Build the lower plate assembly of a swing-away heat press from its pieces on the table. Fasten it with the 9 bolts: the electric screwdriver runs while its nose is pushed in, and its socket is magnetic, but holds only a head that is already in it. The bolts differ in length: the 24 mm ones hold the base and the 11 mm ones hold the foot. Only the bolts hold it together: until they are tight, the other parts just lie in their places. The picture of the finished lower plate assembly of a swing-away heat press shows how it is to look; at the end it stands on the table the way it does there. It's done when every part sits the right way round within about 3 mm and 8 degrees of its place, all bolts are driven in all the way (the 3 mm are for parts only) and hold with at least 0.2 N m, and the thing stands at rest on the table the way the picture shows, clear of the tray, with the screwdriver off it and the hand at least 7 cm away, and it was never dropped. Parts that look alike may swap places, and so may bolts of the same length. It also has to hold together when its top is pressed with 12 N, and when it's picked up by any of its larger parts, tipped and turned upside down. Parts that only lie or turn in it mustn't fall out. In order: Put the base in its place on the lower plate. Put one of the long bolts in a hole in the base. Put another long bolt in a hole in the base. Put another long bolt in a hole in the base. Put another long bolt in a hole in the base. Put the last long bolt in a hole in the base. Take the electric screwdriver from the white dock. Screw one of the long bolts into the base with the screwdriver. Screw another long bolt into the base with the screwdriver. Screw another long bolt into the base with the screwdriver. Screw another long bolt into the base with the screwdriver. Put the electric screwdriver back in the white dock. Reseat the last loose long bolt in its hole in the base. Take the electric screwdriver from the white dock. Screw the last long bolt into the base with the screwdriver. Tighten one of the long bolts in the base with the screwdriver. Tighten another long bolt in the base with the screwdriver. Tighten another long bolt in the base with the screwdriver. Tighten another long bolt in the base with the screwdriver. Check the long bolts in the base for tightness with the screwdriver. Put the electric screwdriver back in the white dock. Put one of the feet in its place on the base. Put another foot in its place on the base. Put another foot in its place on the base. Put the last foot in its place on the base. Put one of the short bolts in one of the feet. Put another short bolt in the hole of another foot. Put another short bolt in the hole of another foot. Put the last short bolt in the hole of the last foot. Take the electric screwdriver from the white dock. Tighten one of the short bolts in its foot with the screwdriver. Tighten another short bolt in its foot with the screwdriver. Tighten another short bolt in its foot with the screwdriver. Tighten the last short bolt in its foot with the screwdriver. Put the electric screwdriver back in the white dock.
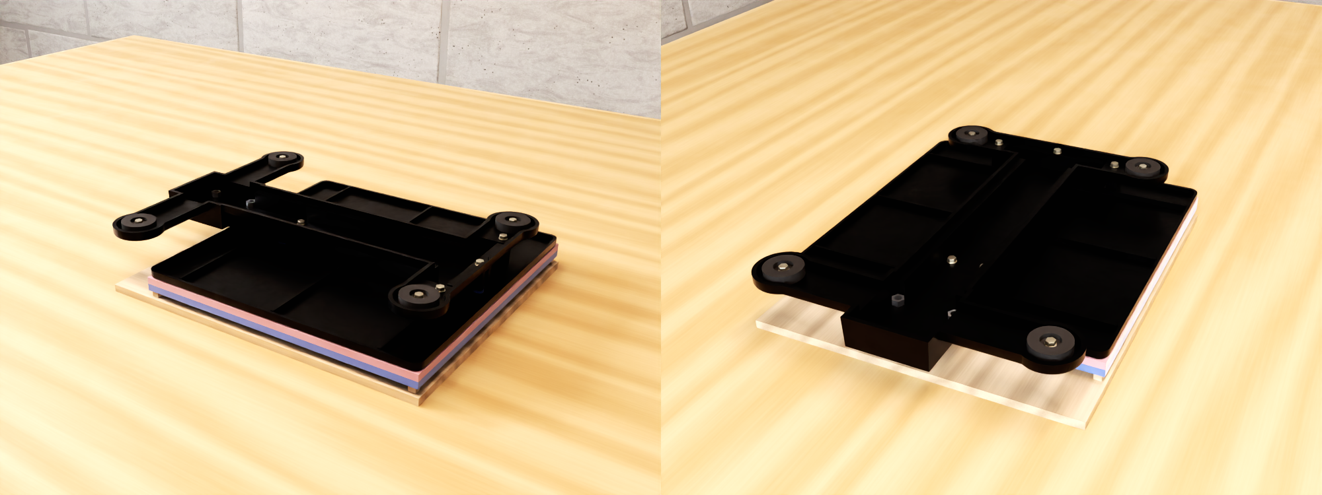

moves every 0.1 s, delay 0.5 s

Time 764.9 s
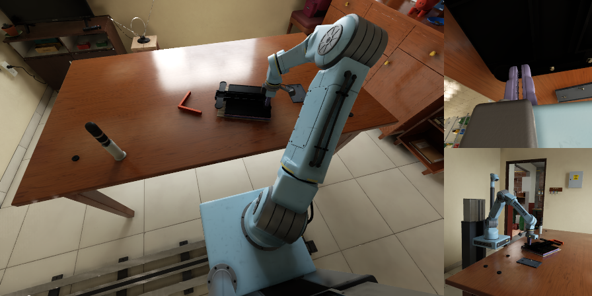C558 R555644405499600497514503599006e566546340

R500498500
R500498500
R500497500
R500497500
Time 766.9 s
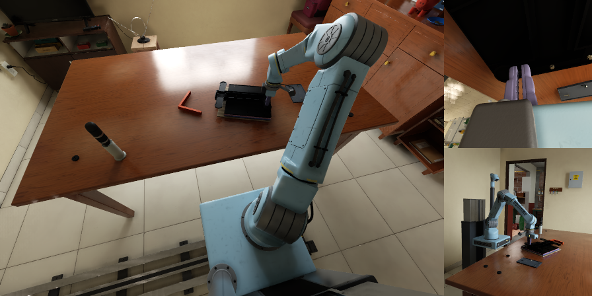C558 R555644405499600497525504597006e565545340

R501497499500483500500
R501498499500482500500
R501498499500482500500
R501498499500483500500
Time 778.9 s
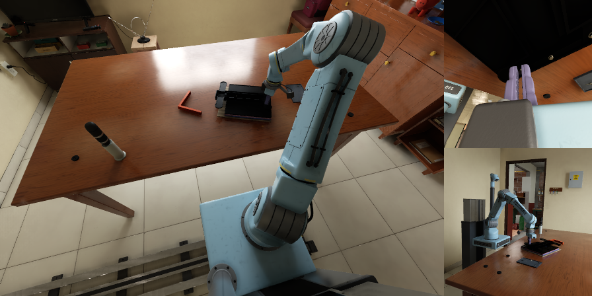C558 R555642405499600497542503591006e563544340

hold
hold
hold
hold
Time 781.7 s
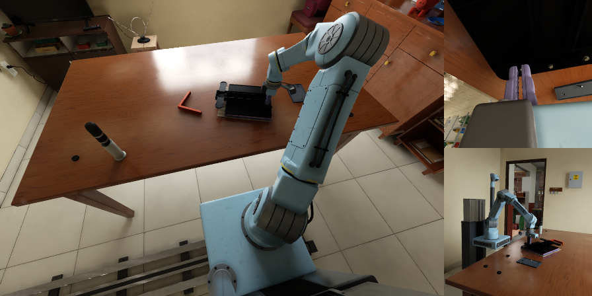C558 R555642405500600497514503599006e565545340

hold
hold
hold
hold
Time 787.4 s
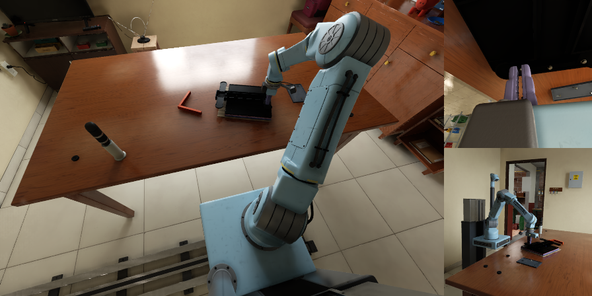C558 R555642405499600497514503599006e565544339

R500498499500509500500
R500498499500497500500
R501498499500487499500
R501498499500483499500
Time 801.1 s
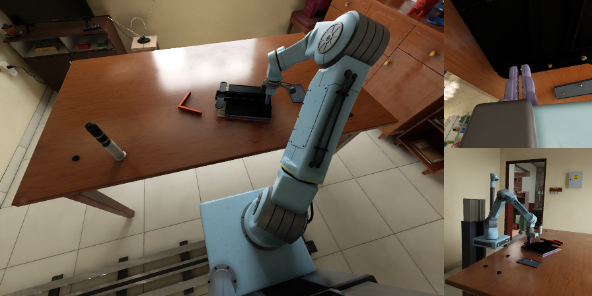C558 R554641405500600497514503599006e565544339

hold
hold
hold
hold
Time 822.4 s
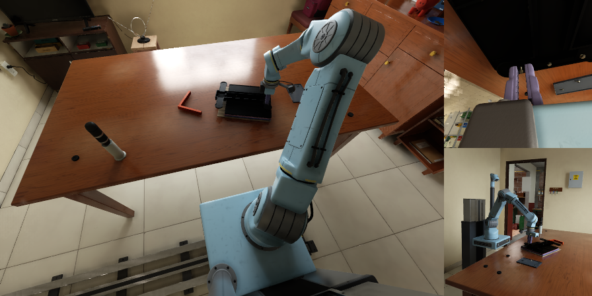C557 R554641404511599496515502599011e559543340

R501502500500500495500
R501502500
hold
hold
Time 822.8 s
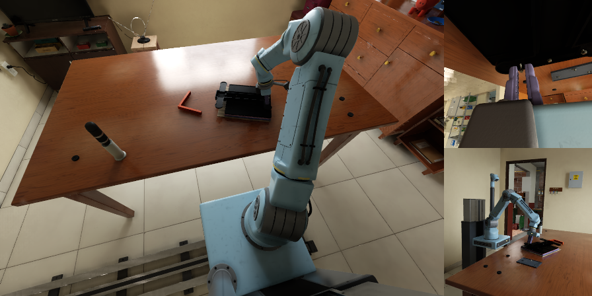C558 R555641404535594495514500599011e549543343

hold
hold
hold
hold
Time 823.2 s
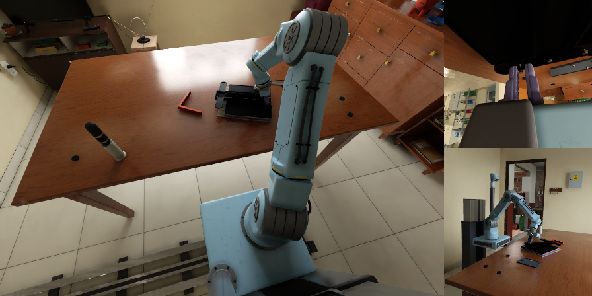C558 R555641404537593495514500599011e547543344

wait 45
R500500500500500500489
hold
hold
hold
hold
hold
hold
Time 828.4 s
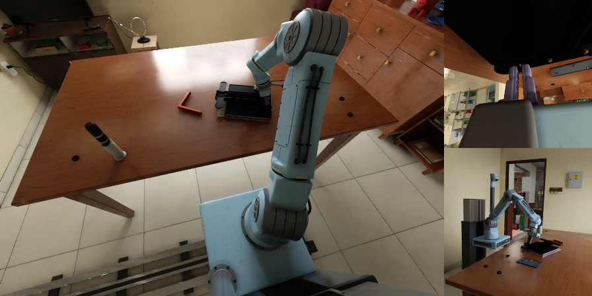C558 R555641404537593495514500599007e547543344

hold
hold
hold
hold
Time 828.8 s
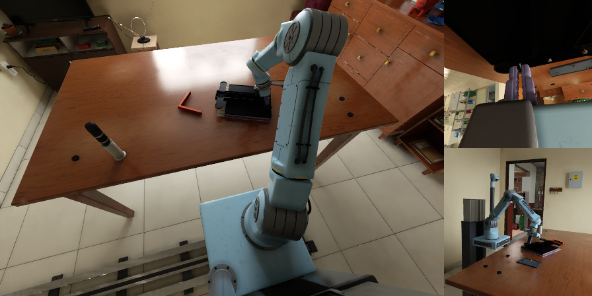C558 R555641404537593495514500599006e547543344

hold
hold
hold
hold
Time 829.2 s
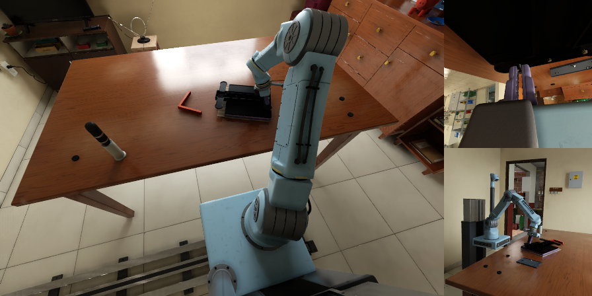C558 R555641404537593495514500599006e547543344

hold
hold
hold
hold
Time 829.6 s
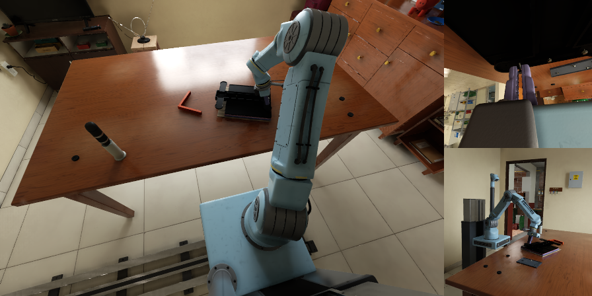C558 R555641404537593495514500599006e547543344

hold
hold
hold
hold
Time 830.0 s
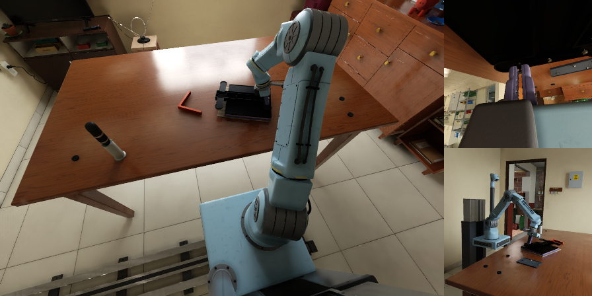C558 R555642404537593495514500599006e547543344

hold
hold
R500499500
hold
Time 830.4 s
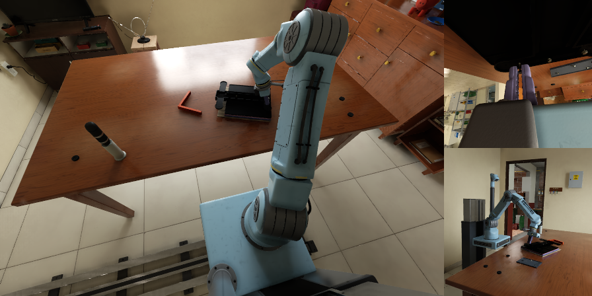C558 R555641404537593495514500599006e547543344

R500499500500500502500
R501499500501500505500
R501498500501500506500
R501499499501500507500
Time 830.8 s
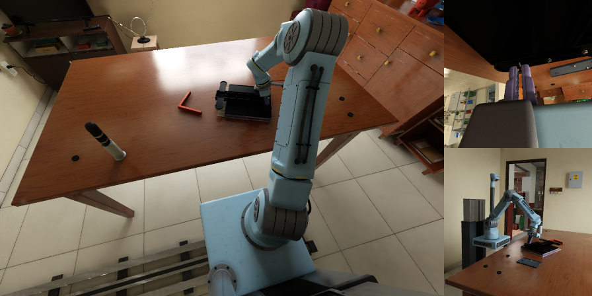C558 R555641404537593495514500599006e547543343

R501500500501500507500
R501500500501500507500
R500500500501500507500
R500500500501500507500
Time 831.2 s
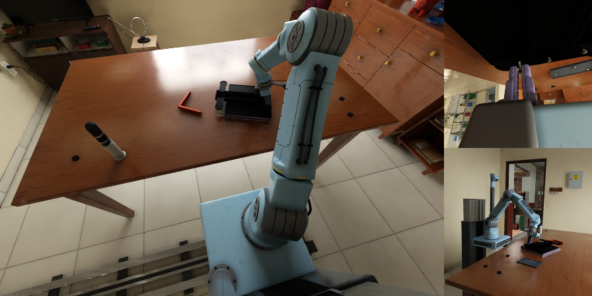C558 R555641404532595495514500599006e550543342

R500500500501500506500
R501500500500500505500
R500500500500500504500
R500500500
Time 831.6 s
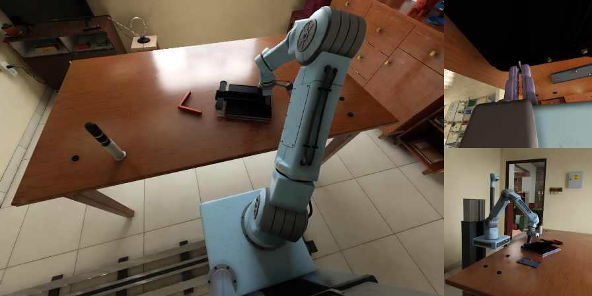C558 R556641404520598497514500599006e555542341

hold
hold
hold
hold
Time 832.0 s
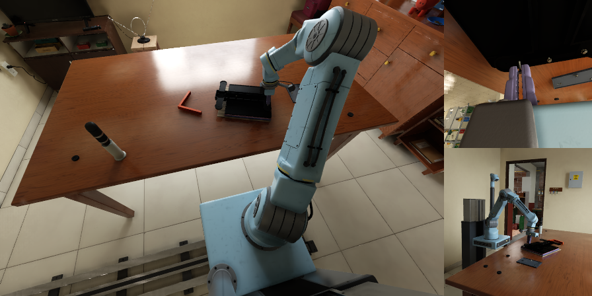C558 R556641404514599498514500599006e559542340

hold
hold
hold
hold
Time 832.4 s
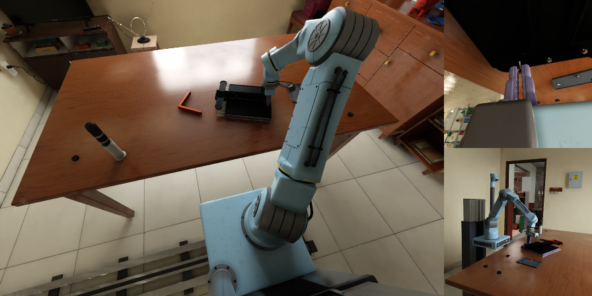C558 R556641404514599498514500599006e559542340

hold
hold
hold
hold
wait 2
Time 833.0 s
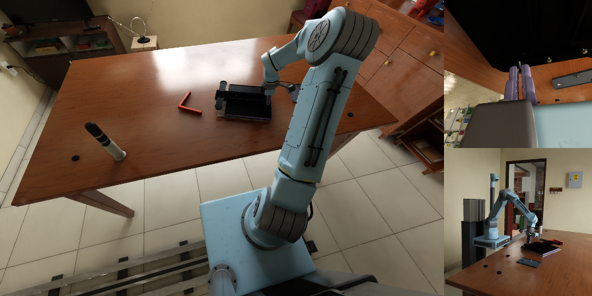C558 R556641404514599498514500599006e559542340

hold
hold
hold
hold
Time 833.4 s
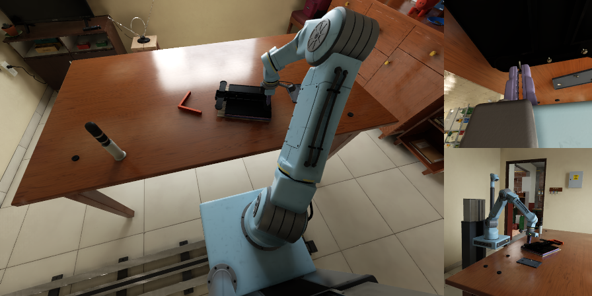C558 R556641404514599498514500599006e559542340

hold
hold
hold
hold
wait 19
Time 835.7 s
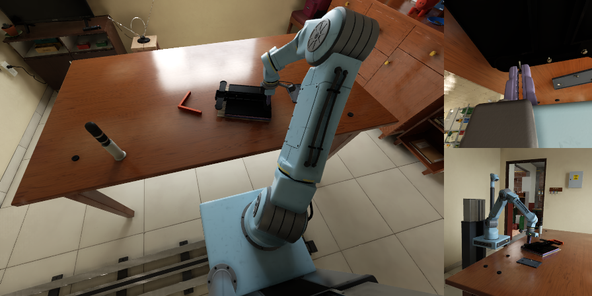C558 R556641404514599498514500599006e559542340

hold
hold
hold
hold
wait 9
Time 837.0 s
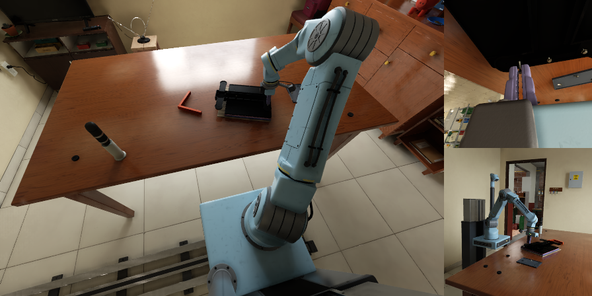C558 R556641404514599498514500599006e559542340

hold
hold
hold
hold
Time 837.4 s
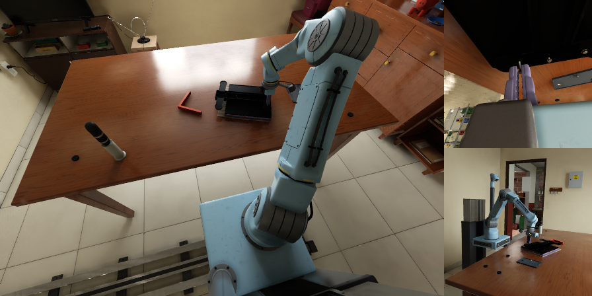C558 R556641404514599498514500599006e559542340

hold
hold
hold
hold
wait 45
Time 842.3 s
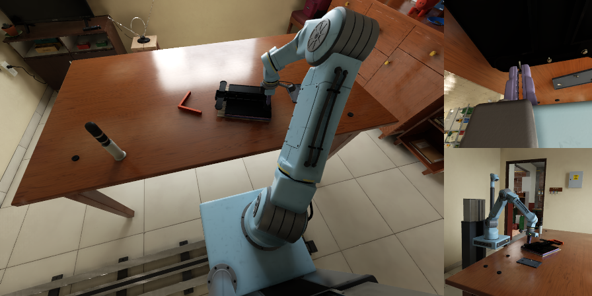C558 R556641404514599498514500599006e559542340

hold
hold
hold
hold
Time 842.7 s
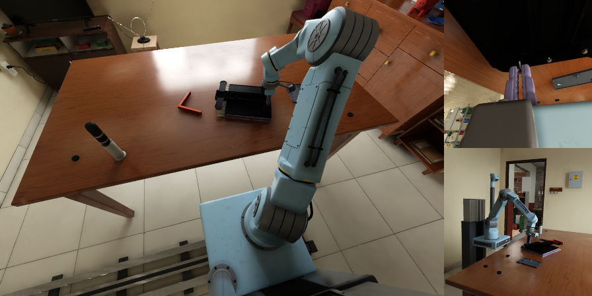C558 R556641404514599498514500599006e559542340

hold
R499501500
hold
hold
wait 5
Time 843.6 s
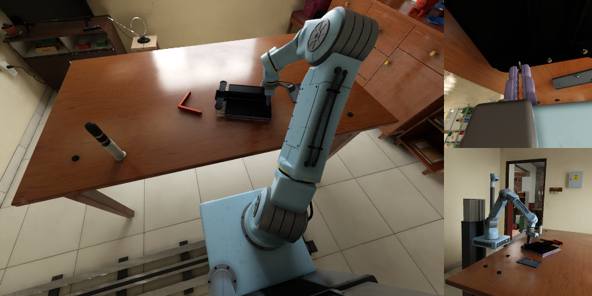C558 R556641404514599498514500599006e558542340

hold
hold
hold
hold
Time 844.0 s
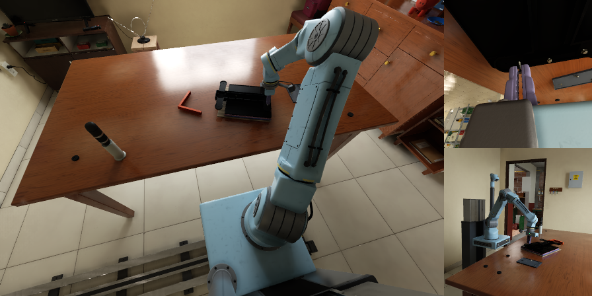C558 R556641404514599498514500599006e558542340

hold
hold
hold
hold
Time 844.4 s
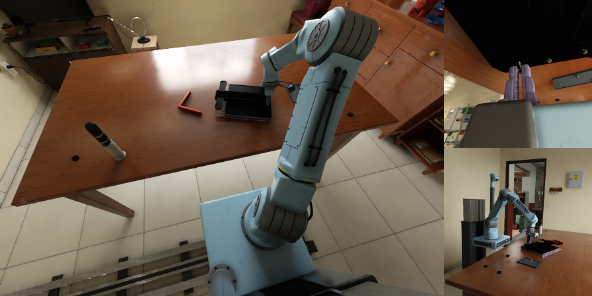C558 R556641404514599498514500599006e558542340

hold
hold
hold
hold
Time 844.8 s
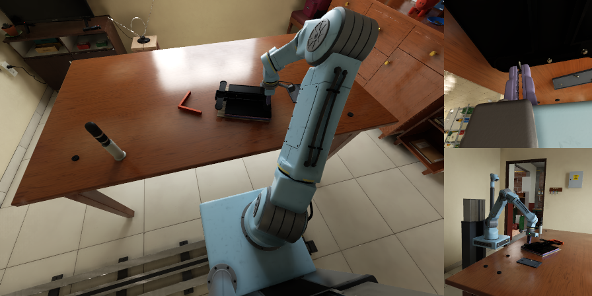C558 R556641404514599498514500599006e558542340

hold
hold
hold
hold
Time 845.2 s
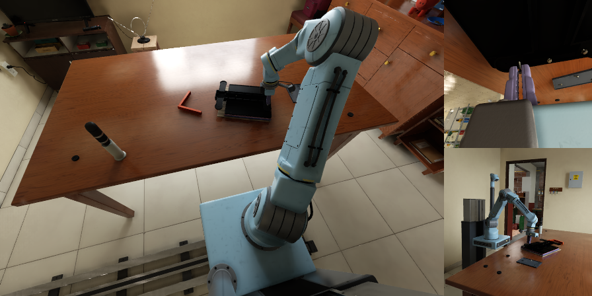C558 R556641404514599498514500599006e558542340

hold
hold
hold
hold
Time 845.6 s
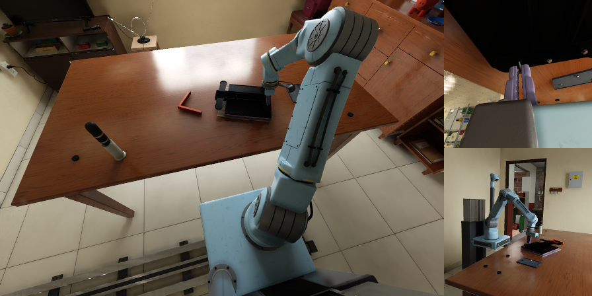C558 R556641404514599498514500599006e558542340

hold
hold
R500502500
R500504500
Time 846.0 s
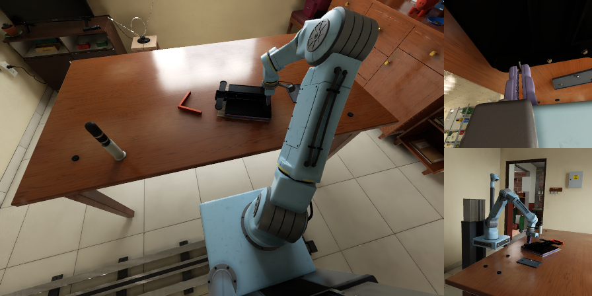C558 R556641404514599498514500599006e558542340

hold
hold
hold
hold
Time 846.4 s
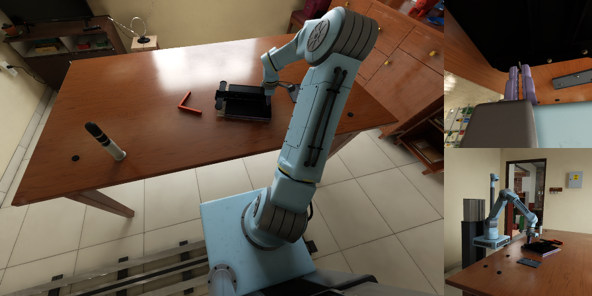C558 R556641404514599498514500599006e558542340

hold
hold
hold
hold
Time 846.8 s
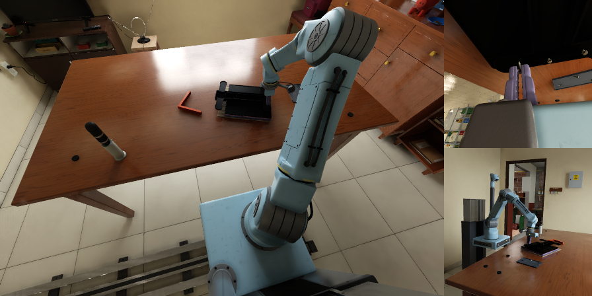C557 R556642404514599498514500599006e559543340

hold
hold
hold
hold
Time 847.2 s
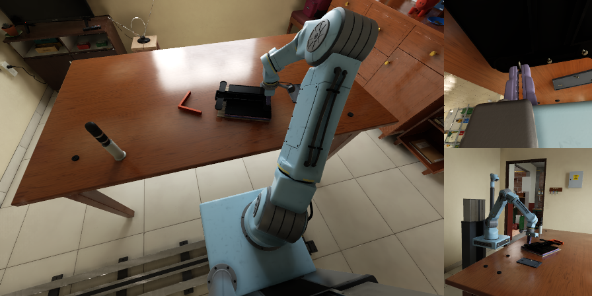C557 R556642404514599498514500599006e559543340

hold
hold
hold
hold
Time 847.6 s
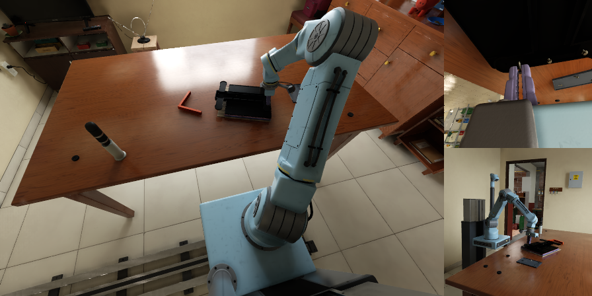C557 R556642404514599498514500599006e559543340

hold
hold
hold
hold
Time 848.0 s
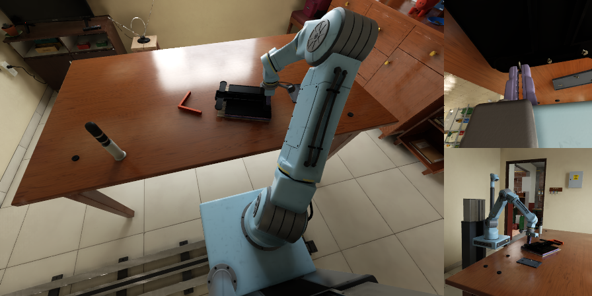C557 R556642404514599498514500599006e559543340

hold
hold
hold
hold
